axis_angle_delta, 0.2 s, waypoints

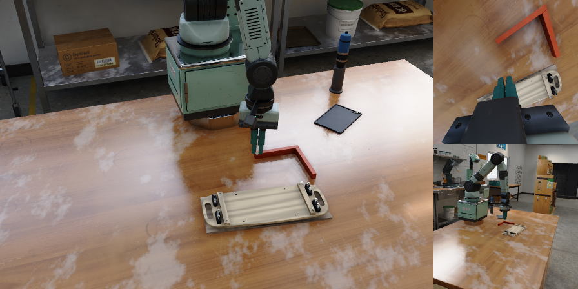R 336 14 859, 2 1 -100, 42 91 2, 6. Camera 1178 -361 1541, -77 24 -59, 30 95 0

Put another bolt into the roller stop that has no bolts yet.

position: 0.8 -1.3 -0.3; rotation: -0.51 -0.77 -0.38 3.9; gripper: 0.4
